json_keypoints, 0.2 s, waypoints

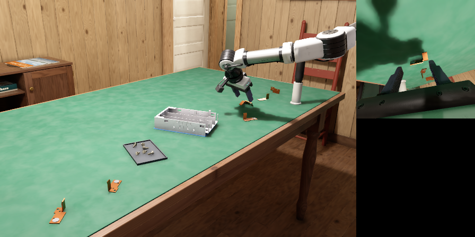R 638 342 814, 1 -61 -79, 99 -11 9, 62. Base. Camera -95 1542 1224, 64 -68 -35, -73 -68 0
{"arm": {"points": [636.9, 415.9, 908.6, 597.2, 346.9, 809.9, 678.5, 338.0, 817.6]}, "base": [0.0, 0.0, 0.000]}

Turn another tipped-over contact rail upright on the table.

{"arm": {"points": [636.8, 413.1, 905.6, 599.1, 343.9, 807.1, 676.5, 335.4, 814.4]}}
